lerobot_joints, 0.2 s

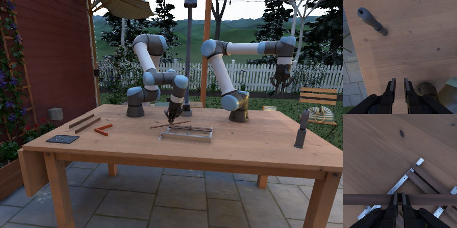R joints 31 19 105 102 93 -5, 401 -78 88, -29 -23 -93, -59 81 -2, 7. L joints -54 -28 119 91 90 -61, 337 573 291, -1 1 -100, -13 -99 -1, 18. Camera 1563 52 470, -95 -11 -28, -12 99 1
{"right_j1.pos": 30.7, "right_j2.pos": 18.9, "right_j3.pos": 104.8, "right_j4.pos": 102.0, "right_j5.pos": 93.4, "right_j6.pos": -4.9, "right_grip.pos": 8, "left_j1.pos": -53.7, "left_j2.pos": -28.4, "left_j3.pos": 119.2, "left_j4.pos": 90.9, "left_j5.pos": 90.2, "left_j6.pos": -61.2, "left_grip.pos": 21}

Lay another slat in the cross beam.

{"right_j1.pos": 30.5, "right_j2.pos": 27.3, "right_j3.pos": 93.2, "right_j4.pos": 87.2, "right_j5.pos": 85.7, "right_j6.pos": 7.5, "right_grip.pos": 0, "left_j1.pos": -53.8, "left_j2.pos": -28.4, "left_j3.pos": 119.2, "left_j4.pos": 90.9, "left_j5.pos": 90.1, "left_j6.pos": -61.2, "left_grip.pos": 21}
